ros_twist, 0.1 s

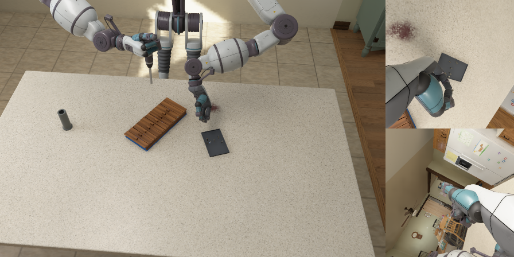R 575 21 513, -38 92 12, 92 38 -3, 0, tips 87 116 98, 32 48 84, 7 45 75. L 653 176 121, 96 -5 -27, 23 -39 89, 0, tips 24 -49 133, 28 -64 136, 9 -55 86. Base. Camera 1721 210 1376, -63 -4 -77, -8 100 1

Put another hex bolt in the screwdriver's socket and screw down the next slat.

right_twist: {linear: {x: 0.000, y: 0.000, z: 0.000}, angular: {x: 0.00, y: 0.00, z: 0.00}}
right_gripper: {position: 0.000}
right_thumb: {thumb_x: 0.000, thumb_y: 0.000, thumb_z: 0.000}
right_index: {index_x: 0.000, index_y: 0.000, index_z: 0.000}
right_middle: {middle_x: 0.000, middle_y: 0.000, middle_z: 0.000}
left_twist: {linear: {x: -0.022, y: -0.033, z: 0.026}, angular: {x: 0.24, y: -0.41, z: -0.45}}
left_gripper: {position: 0.000}
left_thumb: {thumb_x: 0.000, thumb_y: 0.000, thumb_z: 0.000}
left_index: {index_x: 0.000, index_y: 0.000, index_z: 0.000}
left_middle: {middle_x: 0.000, middle_y: 0.000, middle_z: 0.000}
cmd_vel: {linear: {x: 0.000, y: 0.000}, angular: {z: 0.00}}
